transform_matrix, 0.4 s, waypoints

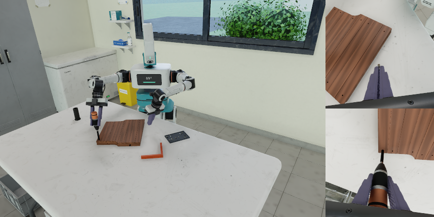R 702 -250 159, 54 -1 -84, 1 100 -1, 36. L 533 65 84, -22 -35 -91, -72 68 -9, 2. Base. Camera 1914 384 875, -89 -14 -44, -14 99 -4
right matrix: -0.844 0.007 0.536 0.702 0.002 1.000 -0.009 -0.250 -0.536 -0.007 -0.844 0.159; gripper: 0.036
left matrix: -0.656 -0.723 -0.218 0.533 -0.638 0.685 -0.353 0.065 0.405 -0.093 -0.910 0.084; gripper: 0.002
base: 0.000 0.000 0.000

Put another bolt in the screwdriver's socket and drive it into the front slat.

right matrix: -0.845 0.006 0.535 0.703 0.004 1.000 -0.004 -0.250 -0.535 -0.001 -0.845 0.153; gripper: 0.000
left matrix: -0.472 -0.818 -0.329 0.515 -0.609 0.573 -0.549 -0.037 0.637 -0.058 -0.768 0.085; gripper: 0.000
